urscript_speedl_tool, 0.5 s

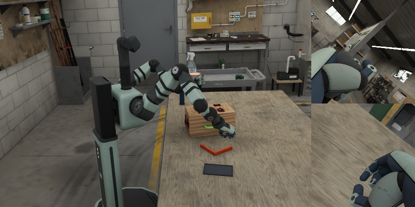R 339 751 1468, 2 96 29, 100 0 -7, 2, tips 15 29 90, 15 51 92, 5 37 62, -8 34 56. L 254 518 1785, 31 -30 -90, -90 21 -38, 0, tips 33 -54 86, 17 -30 64, 5 -28 60, -8 -26 55. Base. Camera 892, -2 34 94, 100 5 0

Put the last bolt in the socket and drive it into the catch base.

speedl(in_tool([0.000, 0.000, 0.000, 0.00, 0.00, 0.00]), a=5) # right
rq_move(248) # right
set_thumb([0.000, 0.000, 0.000]) # right
set_index([0.000, 0.000, 0.000]) # right
set_middle([0.000, 0.000, 0.000]) # right
set_ring([0.000, 0.000, 0.000]) # right
speedl(in_tool([-0.007, 0.000, -0.001, 0.00, 0.00, 0.00]), a=5) # left
rq_move(255) # left
set_thumb([0.000, 0.000, 0.000]) # left
set_index([-0.001, -0.002, 0.000]) # left
set_middle([0.000, 0.000, 0.002]) # left
set_ring([0.000, 0.000, 0.000]) # left
set_base([0.000, 0.000, 0.000])
